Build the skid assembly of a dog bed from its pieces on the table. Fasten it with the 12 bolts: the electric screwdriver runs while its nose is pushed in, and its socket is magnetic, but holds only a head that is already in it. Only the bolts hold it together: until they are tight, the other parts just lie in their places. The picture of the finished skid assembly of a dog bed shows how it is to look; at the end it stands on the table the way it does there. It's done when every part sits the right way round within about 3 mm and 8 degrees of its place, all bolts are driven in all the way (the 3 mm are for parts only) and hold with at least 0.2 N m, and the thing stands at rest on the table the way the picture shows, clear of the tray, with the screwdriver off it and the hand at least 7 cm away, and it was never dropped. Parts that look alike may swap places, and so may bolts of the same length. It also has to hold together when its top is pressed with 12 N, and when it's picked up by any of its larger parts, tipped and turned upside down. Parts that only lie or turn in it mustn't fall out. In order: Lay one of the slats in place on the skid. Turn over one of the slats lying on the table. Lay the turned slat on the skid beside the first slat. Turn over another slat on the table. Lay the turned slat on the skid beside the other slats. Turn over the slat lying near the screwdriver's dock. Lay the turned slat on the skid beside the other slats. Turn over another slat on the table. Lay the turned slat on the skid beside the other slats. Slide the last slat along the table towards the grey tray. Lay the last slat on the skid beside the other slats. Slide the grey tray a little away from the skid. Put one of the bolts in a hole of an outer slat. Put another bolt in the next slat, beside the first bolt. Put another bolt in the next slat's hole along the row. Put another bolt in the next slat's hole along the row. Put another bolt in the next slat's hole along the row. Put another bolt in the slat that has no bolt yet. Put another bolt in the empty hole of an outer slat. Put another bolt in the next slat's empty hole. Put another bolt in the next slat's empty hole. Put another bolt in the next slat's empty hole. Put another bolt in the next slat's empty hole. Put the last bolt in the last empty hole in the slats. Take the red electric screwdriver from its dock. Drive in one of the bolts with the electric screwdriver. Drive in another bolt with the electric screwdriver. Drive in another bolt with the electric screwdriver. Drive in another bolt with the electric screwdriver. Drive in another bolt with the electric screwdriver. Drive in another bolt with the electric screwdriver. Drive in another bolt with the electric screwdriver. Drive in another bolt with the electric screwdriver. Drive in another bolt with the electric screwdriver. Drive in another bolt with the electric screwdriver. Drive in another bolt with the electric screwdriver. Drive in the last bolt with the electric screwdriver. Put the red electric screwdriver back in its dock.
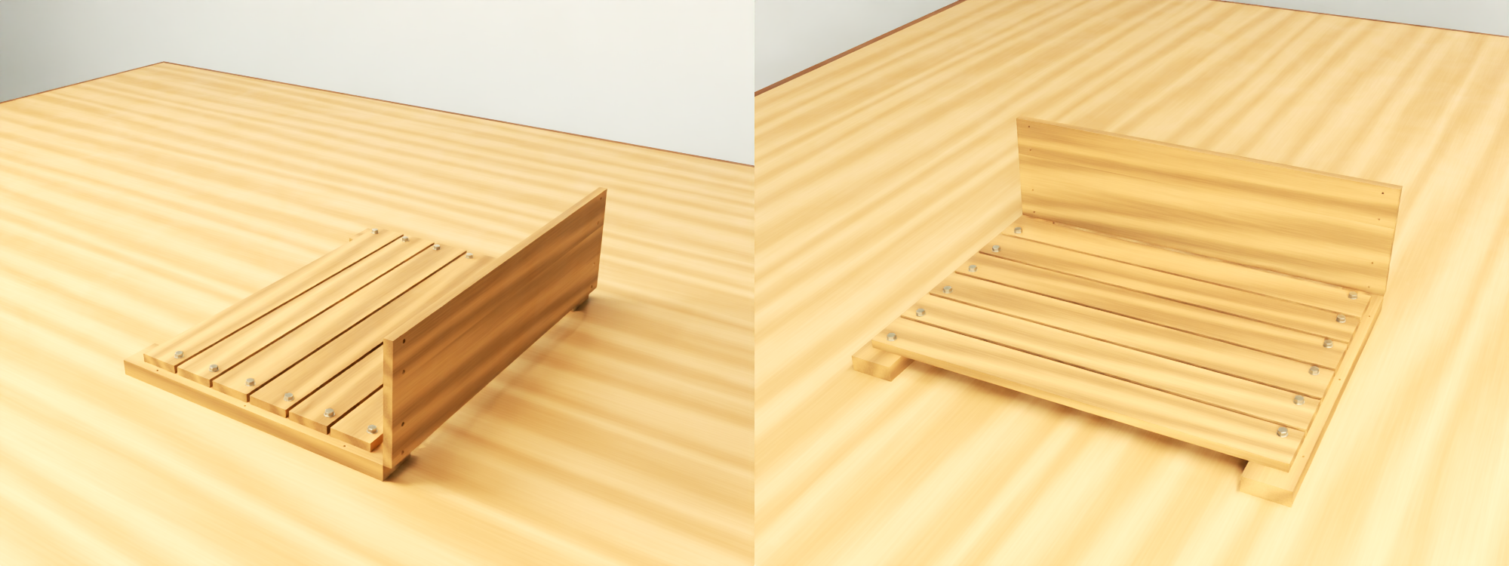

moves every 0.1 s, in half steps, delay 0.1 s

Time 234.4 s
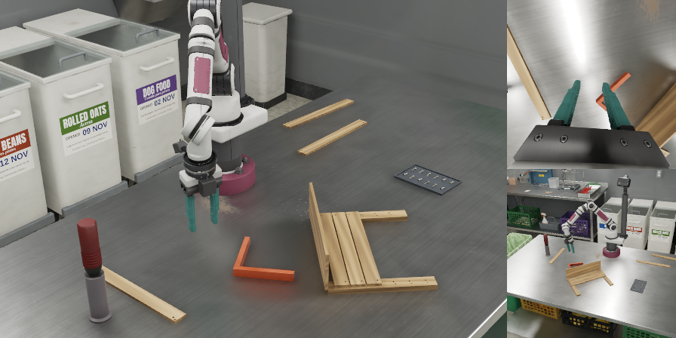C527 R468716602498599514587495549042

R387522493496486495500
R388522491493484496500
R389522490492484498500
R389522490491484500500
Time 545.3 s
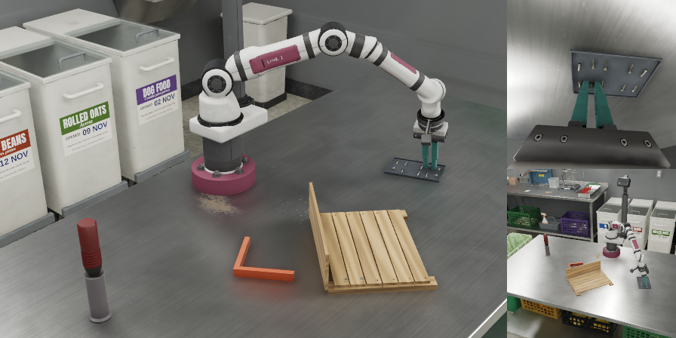C527 R612738710512596526409500541010

hold
hold
hold
hold
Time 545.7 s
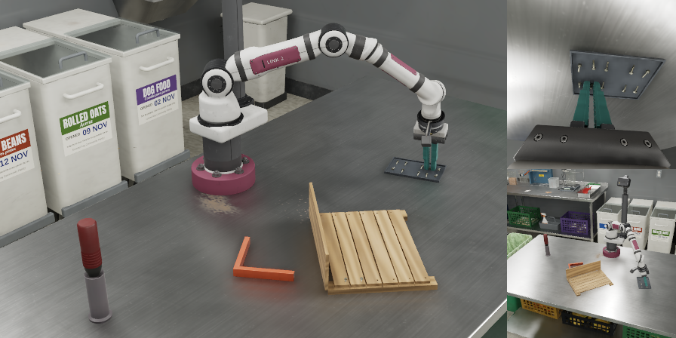C527 R612738710512596526409500541006

hold
hold
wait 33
R498500499
R498484496
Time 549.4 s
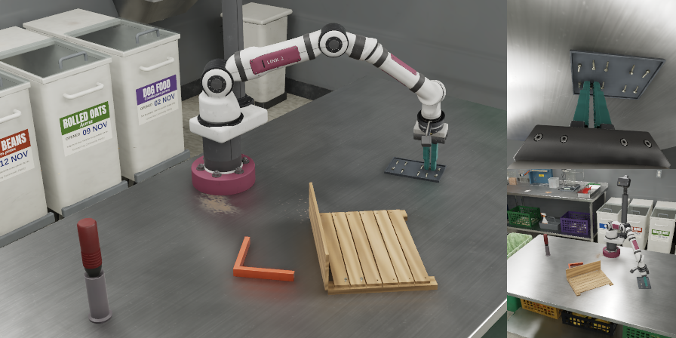C527 R612738710512596526409500541006

R495468488497500501500
R483468456487498506500
R469480420478498510500
R459488398472498514500
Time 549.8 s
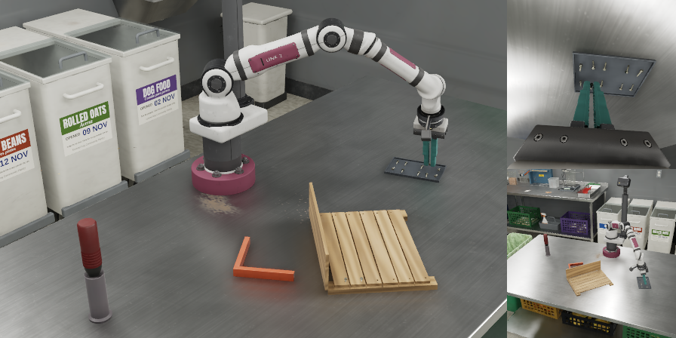C527 R611734706511597522409501541006

R455490389469498514500
R452490386466498515500
R453488384466500515500
R452488386465500517500
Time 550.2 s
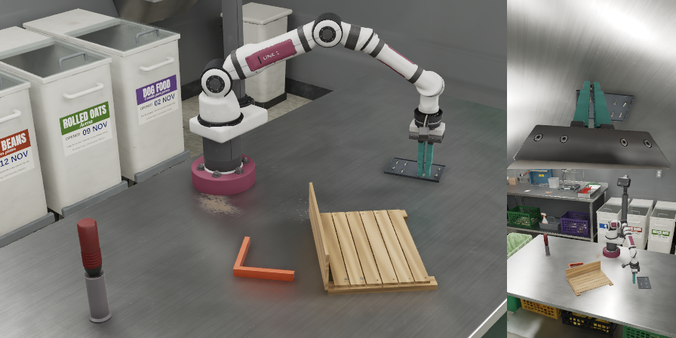C527 R602731684502600503408501539006

R453486384465500517500
R455484385465500517500
R453484384465502517500
R453484384463502516500
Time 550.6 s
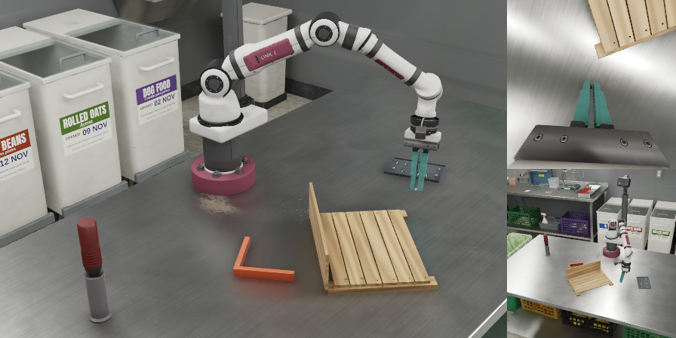C527 R592729660491598480408499539006

R452484386463502516500
R454482387465502517500
R455482385465502517500
R455482385464502514500
